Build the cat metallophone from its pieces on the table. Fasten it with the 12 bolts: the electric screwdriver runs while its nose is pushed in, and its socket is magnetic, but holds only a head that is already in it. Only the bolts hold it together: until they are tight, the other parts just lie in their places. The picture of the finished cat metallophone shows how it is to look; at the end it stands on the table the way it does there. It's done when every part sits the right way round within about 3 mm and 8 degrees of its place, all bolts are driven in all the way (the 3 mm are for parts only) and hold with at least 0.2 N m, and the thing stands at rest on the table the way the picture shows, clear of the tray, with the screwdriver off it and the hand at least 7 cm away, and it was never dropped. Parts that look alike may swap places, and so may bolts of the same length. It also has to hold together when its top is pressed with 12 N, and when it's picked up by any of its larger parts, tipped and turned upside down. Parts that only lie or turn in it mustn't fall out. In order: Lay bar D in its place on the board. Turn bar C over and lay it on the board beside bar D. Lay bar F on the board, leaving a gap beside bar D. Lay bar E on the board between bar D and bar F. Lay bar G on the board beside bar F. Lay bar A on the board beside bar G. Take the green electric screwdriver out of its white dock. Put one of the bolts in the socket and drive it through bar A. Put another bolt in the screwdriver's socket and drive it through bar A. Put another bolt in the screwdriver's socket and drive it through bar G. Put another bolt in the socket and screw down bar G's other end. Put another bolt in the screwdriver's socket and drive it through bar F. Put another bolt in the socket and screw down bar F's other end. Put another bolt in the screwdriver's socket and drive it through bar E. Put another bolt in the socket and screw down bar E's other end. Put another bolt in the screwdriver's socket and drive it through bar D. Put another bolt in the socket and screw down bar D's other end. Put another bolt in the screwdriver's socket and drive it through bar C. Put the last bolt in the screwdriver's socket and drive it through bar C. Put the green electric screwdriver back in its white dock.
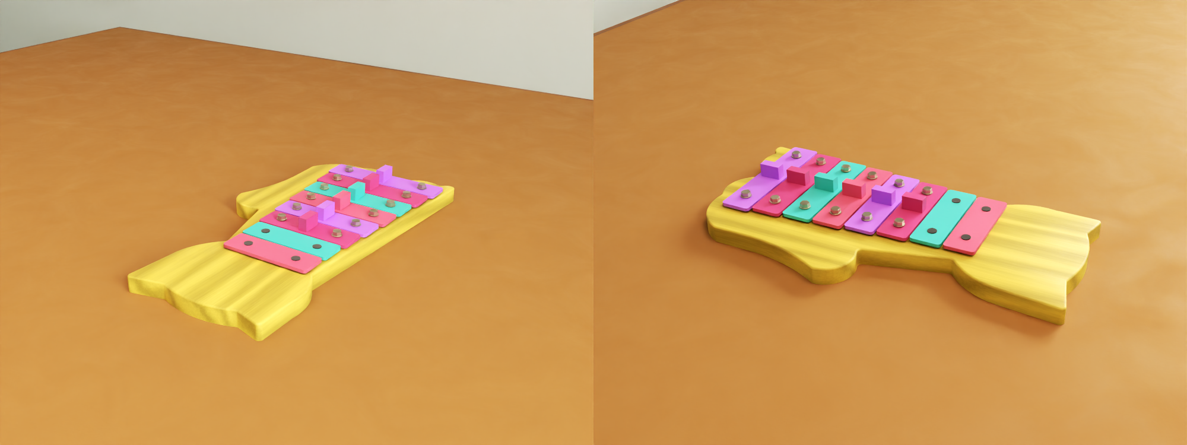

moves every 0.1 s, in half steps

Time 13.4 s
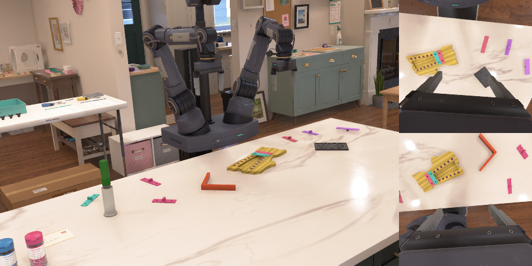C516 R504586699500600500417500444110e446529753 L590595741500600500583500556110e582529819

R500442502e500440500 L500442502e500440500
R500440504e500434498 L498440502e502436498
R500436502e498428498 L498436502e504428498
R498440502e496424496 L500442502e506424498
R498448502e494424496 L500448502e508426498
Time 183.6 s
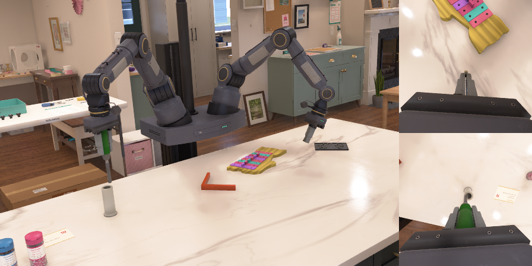C516 R413611597500600501442501418029e435529668 L606654716454588488477501597002e591540746

R565480550 L391482475480484572500
R577488558 L391478473476486575500
R580492562 L393474473472488579500e552580515
R578494564 L401472478472490577500
R582494564 L414474480474492569500
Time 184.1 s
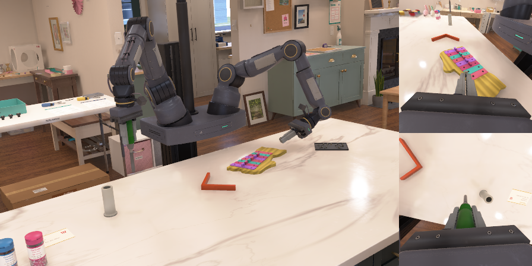C516 R432609612500600500442500418029e440516682 L577648709412535467465500594002e603557751

R584494562 L436480484479494557500
R585494560 L460486491483496540500
R585494558 L476490495489498524500
R581492560e511482534 L490494500496500510500
R579492560
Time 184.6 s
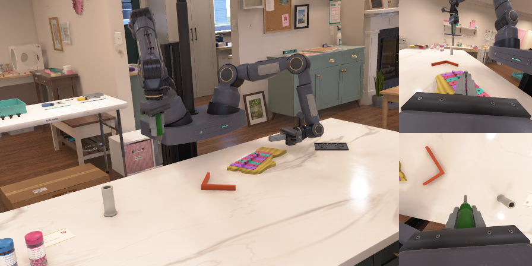C516 R456608628500600500442500418029e442509694 L566645706407500462462500593002e608571752

R581494560
R585498560
R581498556
R581496556
R581494560
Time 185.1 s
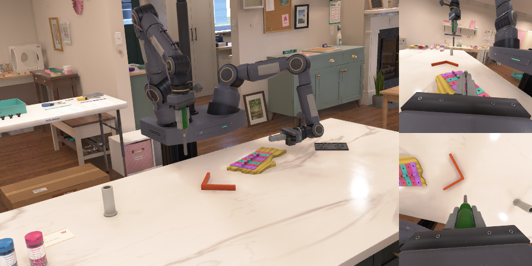C516 R478607644500600500442500418029e444506700 L567645706407500463463500593002e608571752

R580494562
R582496562
R582496562
R582492564
R580490562
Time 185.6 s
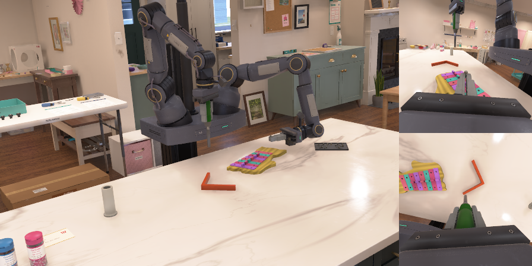C516 R501606660499600500442500418029e450505703 L567645706407500462462500593002e608571752

R584492564
R582496562
R581494560e556502515
R585492560
R583494560
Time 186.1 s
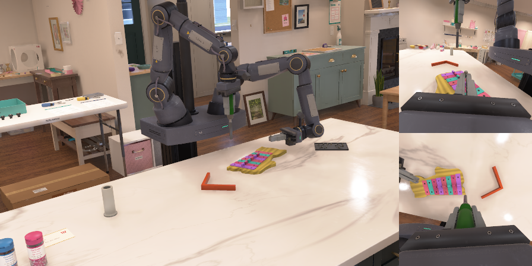C516 R524605677499600500442500418029e464506706 L567645707407500462462500593002e608571752

R583496560
R581494558
R583494556
R583494556
R579494554
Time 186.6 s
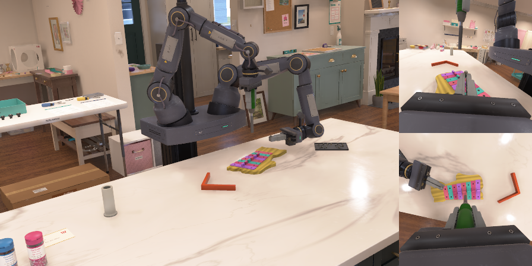C516 R548604693499600500442500419029e481509711 L567645707407500462462500593002e608571752

R575496558
R567502554
R553510541
R537516531
R518518516
